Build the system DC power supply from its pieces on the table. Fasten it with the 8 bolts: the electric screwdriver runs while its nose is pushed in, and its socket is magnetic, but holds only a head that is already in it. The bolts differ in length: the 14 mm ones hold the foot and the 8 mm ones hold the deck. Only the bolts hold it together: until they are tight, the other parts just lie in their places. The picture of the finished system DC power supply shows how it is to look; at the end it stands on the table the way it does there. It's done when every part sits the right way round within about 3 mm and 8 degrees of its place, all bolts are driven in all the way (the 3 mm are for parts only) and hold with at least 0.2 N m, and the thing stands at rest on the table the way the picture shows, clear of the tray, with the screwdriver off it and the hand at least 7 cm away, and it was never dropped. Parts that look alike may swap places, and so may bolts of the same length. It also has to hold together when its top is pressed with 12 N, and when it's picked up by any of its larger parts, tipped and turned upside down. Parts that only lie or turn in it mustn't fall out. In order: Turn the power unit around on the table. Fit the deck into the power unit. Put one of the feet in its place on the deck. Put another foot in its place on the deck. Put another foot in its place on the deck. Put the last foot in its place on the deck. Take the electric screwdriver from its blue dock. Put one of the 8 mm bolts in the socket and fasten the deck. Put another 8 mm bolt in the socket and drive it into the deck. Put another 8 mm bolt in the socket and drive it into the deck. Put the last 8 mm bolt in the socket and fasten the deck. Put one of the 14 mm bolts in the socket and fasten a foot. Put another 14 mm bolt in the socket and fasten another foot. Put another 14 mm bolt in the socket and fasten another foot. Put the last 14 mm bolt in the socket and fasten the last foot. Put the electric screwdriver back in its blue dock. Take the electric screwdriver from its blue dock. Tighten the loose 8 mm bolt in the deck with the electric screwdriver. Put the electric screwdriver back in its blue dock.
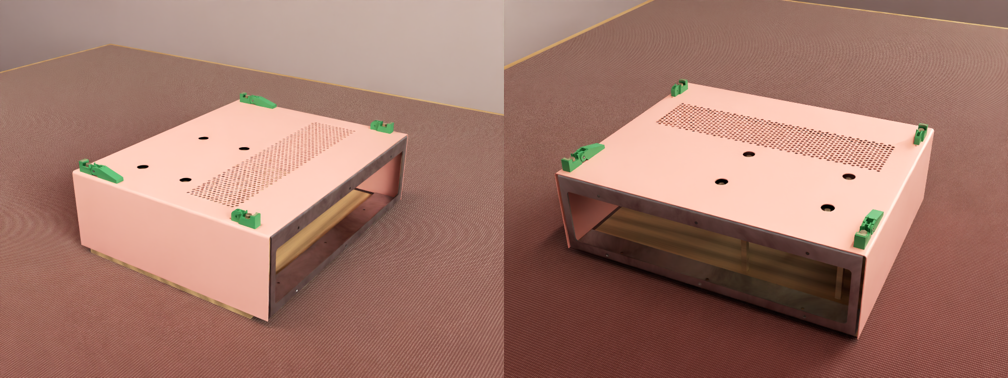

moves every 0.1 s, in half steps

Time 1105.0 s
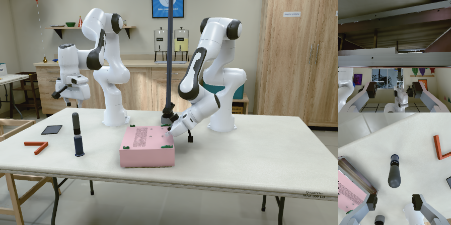C517 R386588572501600499413501550060e407488680 L499621567419557513485500401060e571499624

hold
L500500500
hold
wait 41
R500504500
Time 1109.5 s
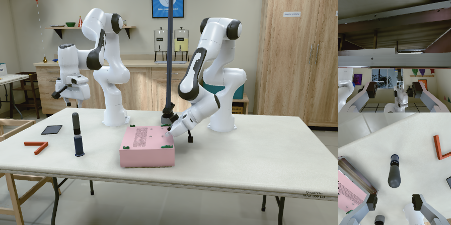C517 R386588572501600499413501550060e407488680 L498621566419557513485500401060e571499624

R500512500
R500524500
R502536500
R503542497
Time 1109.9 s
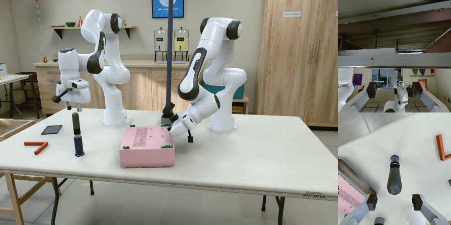C517 R386593572501600500413501550060e406489677 L498621566419557513485500401060e571499624

R504542499
R500536500
R498536502
R498534502
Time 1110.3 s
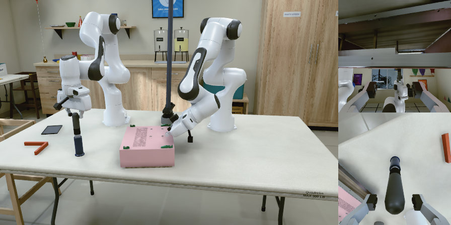C517 R386602573501600500413501550060e405490673 L498621567419558513485500401060e570499624

R500528500
R500516498
hold
R500502500
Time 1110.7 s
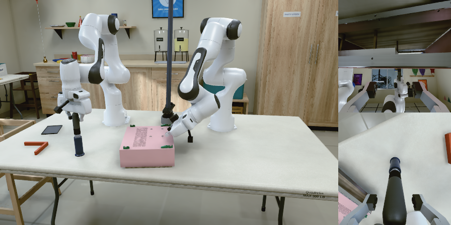C517 R386605572501600500413501550060e404491671 L498621566419557513485500401060e570499624

R500500500500500502460
R500500500500500500460
R500500500500500500460
R498500500500500500460
